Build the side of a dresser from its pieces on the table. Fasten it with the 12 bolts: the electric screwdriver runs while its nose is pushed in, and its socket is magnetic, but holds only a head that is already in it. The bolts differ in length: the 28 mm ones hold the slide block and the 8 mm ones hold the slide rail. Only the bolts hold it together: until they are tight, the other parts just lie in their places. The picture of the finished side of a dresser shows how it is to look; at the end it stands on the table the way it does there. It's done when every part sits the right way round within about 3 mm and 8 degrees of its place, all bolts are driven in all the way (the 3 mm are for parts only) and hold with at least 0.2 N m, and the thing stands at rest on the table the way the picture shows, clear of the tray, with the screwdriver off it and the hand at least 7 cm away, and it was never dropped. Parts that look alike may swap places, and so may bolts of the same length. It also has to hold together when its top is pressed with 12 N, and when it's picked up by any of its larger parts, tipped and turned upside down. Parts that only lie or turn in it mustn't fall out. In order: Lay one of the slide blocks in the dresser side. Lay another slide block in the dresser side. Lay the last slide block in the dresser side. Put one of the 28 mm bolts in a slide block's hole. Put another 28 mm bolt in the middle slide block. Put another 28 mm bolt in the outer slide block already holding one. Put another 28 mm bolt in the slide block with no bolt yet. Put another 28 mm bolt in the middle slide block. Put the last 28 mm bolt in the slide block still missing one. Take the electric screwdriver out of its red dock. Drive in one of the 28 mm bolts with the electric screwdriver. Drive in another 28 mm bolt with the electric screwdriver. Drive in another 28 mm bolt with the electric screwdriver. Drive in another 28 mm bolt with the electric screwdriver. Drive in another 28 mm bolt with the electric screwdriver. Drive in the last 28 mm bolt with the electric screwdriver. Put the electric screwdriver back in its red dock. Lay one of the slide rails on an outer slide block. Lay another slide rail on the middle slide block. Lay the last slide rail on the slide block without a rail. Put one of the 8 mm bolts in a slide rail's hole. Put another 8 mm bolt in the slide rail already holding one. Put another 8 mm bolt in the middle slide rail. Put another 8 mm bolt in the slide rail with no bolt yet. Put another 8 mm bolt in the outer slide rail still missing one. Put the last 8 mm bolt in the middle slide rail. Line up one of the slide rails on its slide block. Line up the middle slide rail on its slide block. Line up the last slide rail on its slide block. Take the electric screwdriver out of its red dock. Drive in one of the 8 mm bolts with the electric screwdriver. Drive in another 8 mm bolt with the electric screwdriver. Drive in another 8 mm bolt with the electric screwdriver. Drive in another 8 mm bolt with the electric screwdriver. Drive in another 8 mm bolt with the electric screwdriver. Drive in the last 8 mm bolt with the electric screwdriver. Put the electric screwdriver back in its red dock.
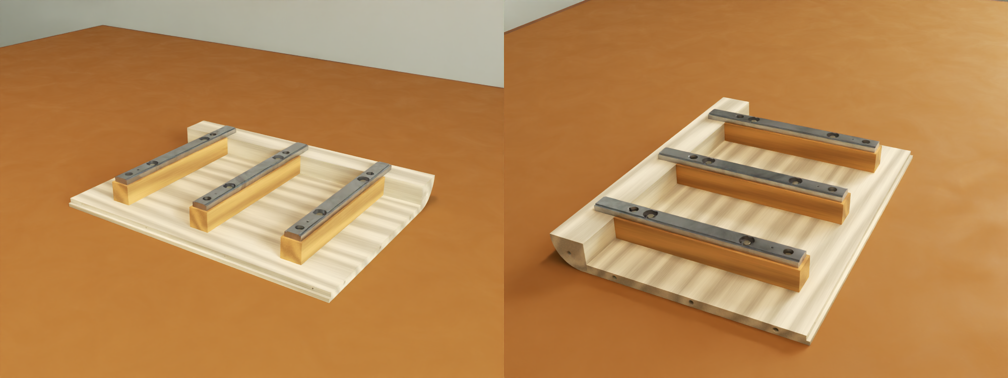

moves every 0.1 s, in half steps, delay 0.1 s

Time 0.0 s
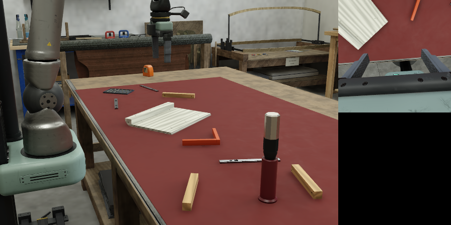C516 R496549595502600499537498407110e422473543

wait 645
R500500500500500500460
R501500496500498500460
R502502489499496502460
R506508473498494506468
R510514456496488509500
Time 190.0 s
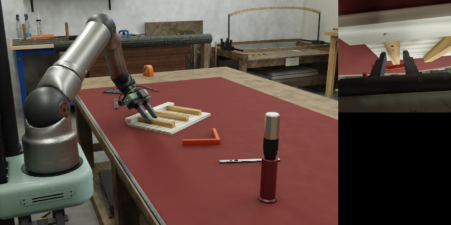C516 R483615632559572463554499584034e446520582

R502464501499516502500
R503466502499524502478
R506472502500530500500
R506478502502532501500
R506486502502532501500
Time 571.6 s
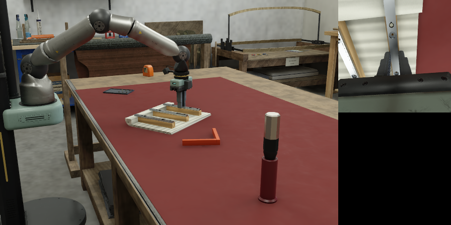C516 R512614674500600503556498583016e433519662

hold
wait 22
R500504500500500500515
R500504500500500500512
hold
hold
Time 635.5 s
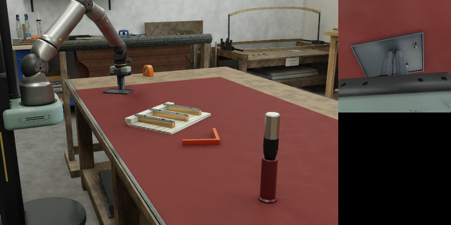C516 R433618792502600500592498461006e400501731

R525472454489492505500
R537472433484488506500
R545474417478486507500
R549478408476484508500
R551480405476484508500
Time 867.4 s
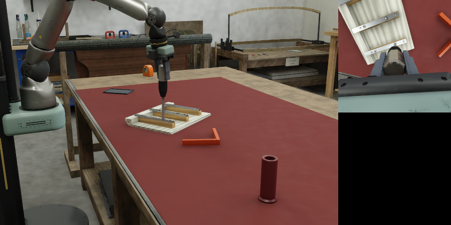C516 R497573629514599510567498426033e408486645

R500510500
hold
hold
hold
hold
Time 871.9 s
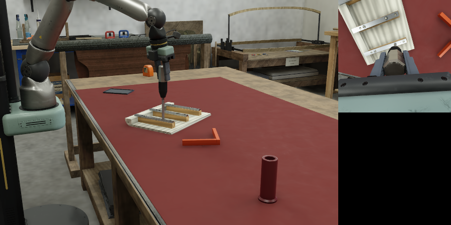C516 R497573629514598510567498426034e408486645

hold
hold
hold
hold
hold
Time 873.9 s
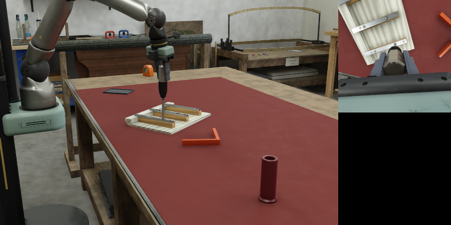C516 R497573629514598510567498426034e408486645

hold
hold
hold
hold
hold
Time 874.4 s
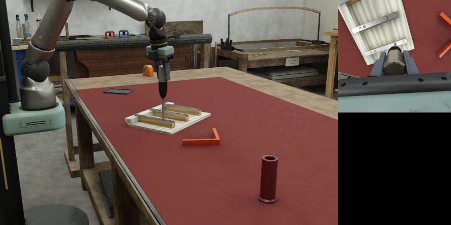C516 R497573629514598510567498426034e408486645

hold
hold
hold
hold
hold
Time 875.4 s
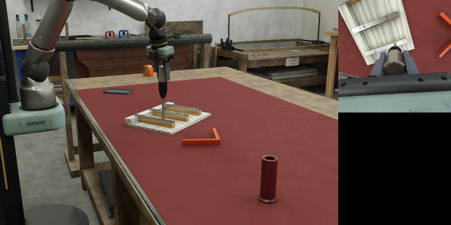C516 R497573629514598510567498426034e408486645

hold
hold
hold
hold
hold
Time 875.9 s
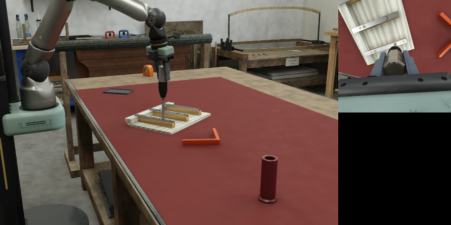C516 R497573629514598510567498426034e408486645

hold
hold
hold
hold
hold
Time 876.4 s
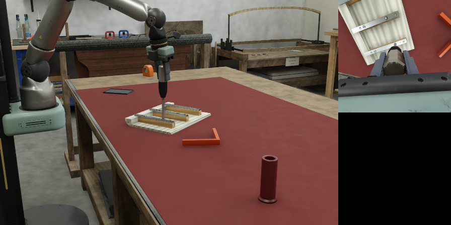C516 R497573629514598510567498426034e408486645

hold
hold
hold
hold
hold
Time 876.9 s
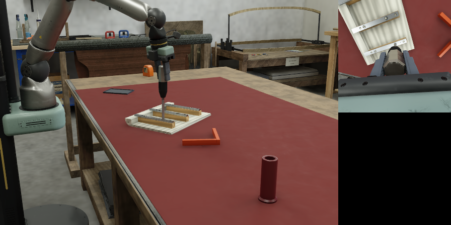C516 R497573629514598510567498426034e408486645

hold
hold
hold
hold
hold
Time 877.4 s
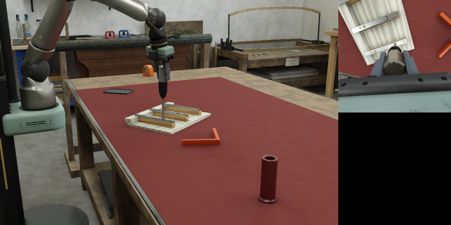C516 R497573629514598510567498426034e408486645

hold
hold
hold
hold
hold
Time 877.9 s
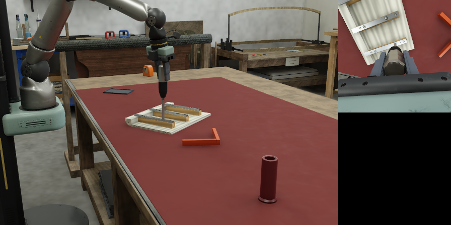C516 R497573629514598510567498426034e408486645

hold
hold
hold
hold
hold
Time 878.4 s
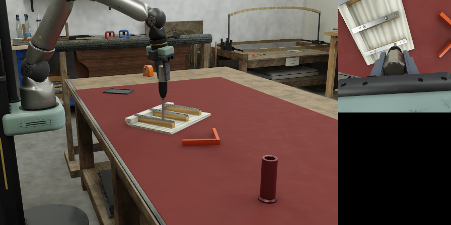C516 R497573629514598510567498426034e408486645

R499506502
R499502502
R500498500
R500496500
R500494500
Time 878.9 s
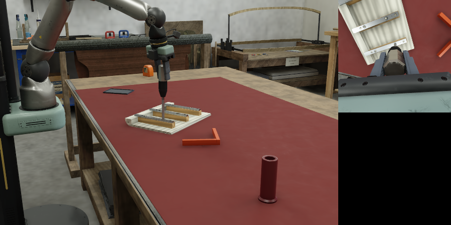C516 R497573629514598510567498426034e408486645

R499488502
R499484502
R496480502
R491480506501498498500
R477478516501494498500
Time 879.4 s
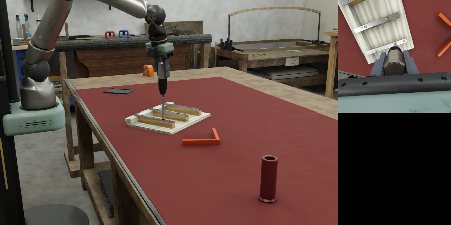C516 R496569630514598511567498426034e406485646

R460478531500490500500
R447484544500486500500
R436494549501484498500
R442506543503486499500
R457516532502490501500
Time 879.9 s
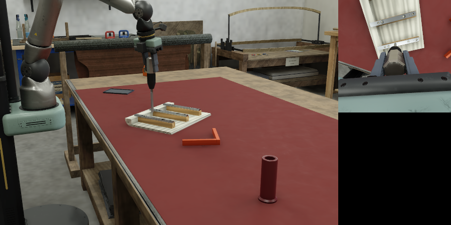C516 R481567641514598513576498435034e393478652

R475518519500494500500
R489510509500496500500
R497504501
R500502500
hold
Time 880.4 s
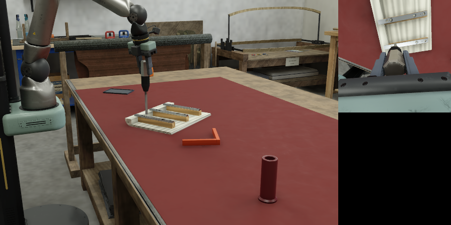C516 R478570643513598514578498437034e391477652

hold
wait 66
R499498497
R498498496
R496498495
R496498492
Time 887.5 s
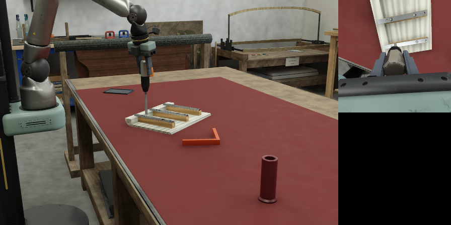C516 R478570643513598514578498437034e391477652

R495500489
R496500492
R496500495
R498500496
R498502499
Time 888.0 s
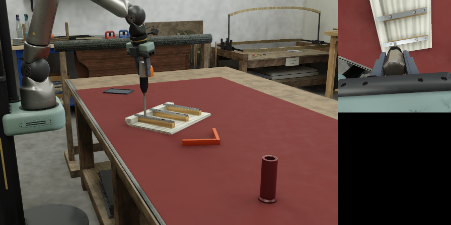C516 R477571641514598514578498437034e390477652

R500502500500498500500
R502500501500490500500
R500500500500478500500
R499500502500470500500
R499500502500466500500
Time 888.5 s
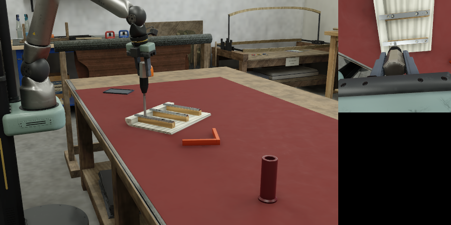C516 R476571641511598516586498449034e391478651

R499500502500466500500
R499500502500466500500
R497500501500466500500
R498500499500466500500
R498500499500466500500
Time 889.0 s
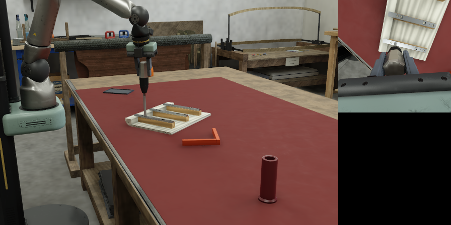C516 R475571641506598519598498480034e393479649

R500500500500466500500
R497500501500466500500
R497500501500466500500
R499500502500466500500
R500500500500466500500
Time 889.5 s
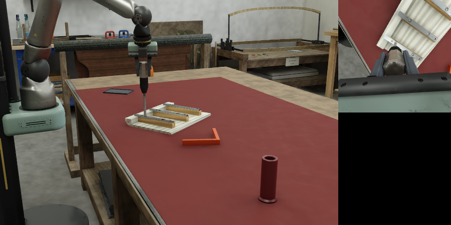C516 R474571640500598519599498513034e395480648

R498500499500466500500
R498500499500466500500
R500500500500470500500
R500500500500482500500
R501502503500492500500
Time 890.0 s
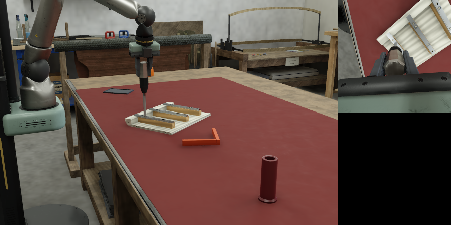C516 R474571640494598519592498539034e397481646

hold
R501502503
hold
R502500501498500499500
hold
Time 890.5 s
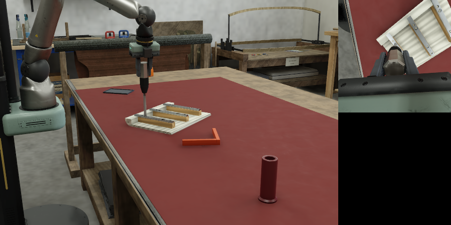C516 R474571640494598519591498541034e398481646

hold
hold
hold
hold
hold
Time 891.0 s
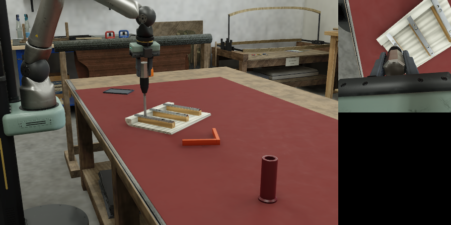C516 R474571640494598519591498541034e398481646

hold
R501500498
hold
hold
R501500496
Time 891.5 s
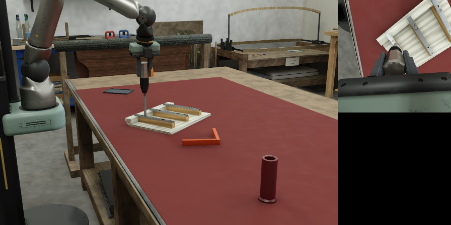C516 R474571640494598519591498541034e398481646

hold
hold
hold
hold
hold
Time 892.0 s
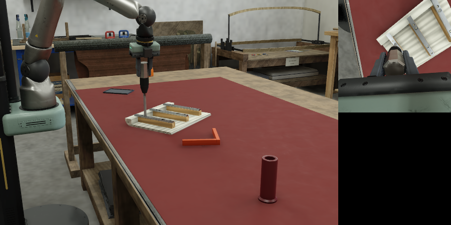C516 R474571640494598520591498541034e398481646

hold
hold
hold
hold
hold
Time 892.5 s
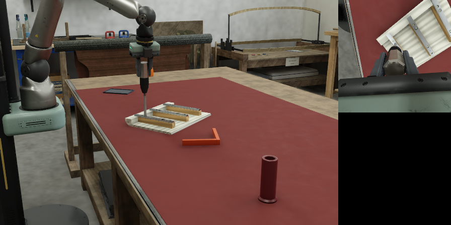C516 R474571640494598520591498541034e398481646

R501502496
hold
hold
hold
hold
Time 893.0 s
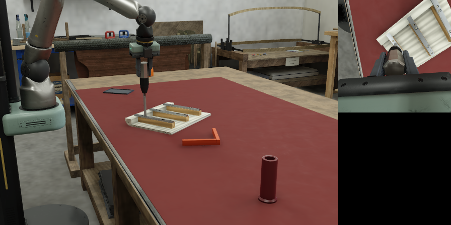C516 R474571640494598520591497541034e398481646

hold
hold
hold
hold
hold
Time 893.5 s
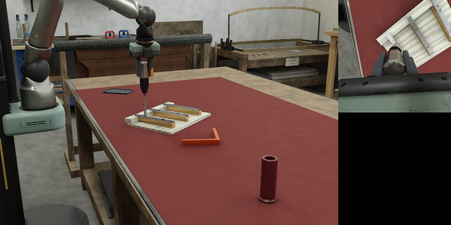C516 R474571640494598520591497541034e398481646

R502500497
R501500496
hold
hold
hold
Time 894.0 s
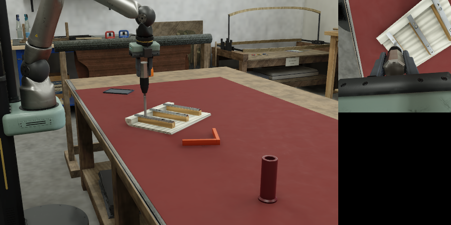C516 R474571639494598519591497541034e397481646

R500502500
hold
hold
hold
hold
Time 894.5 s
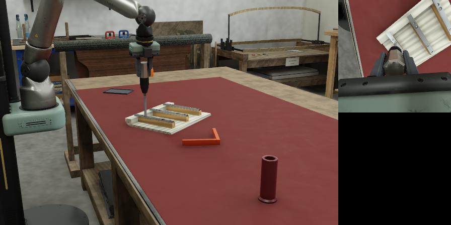C516 R474571639494598519591498541034e397481646

R500500500
R500496500
R500494500
R501490503
R498490506
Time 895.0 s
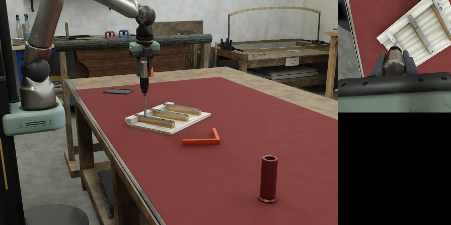C516 R474570639494598518591498540034e397481646

R496492509
R495494511
R496496509
R497496508
hold
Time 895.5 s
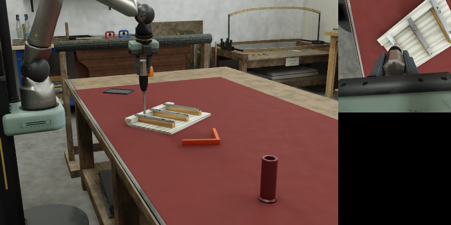C516 R473569642494598518591498541034e396480647

hold
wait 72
R501498498
R503500495
R503504492
R503506492
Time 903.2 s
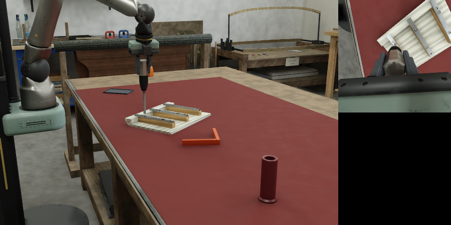C516 R474570641494598518591498541034e396480647

R502504494
R502502497
R500502500
R500504500
R500502500
